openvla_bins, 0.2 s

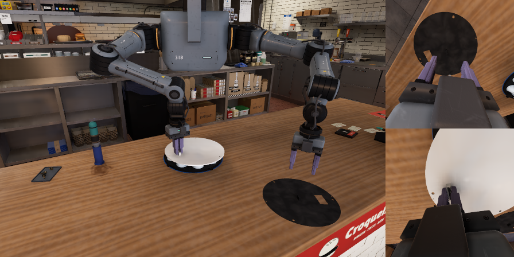R -64 98 1031, 1 93 38, 88 -19 44, 11. L 393 140 832, -4 94 33, -88 -19 44, 62. Base. Camera 597, 0 -92 -38

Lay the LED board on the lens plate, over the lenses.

134 125 135 128 102 118 0 128 128 128 128 128 128 167 128 128 128
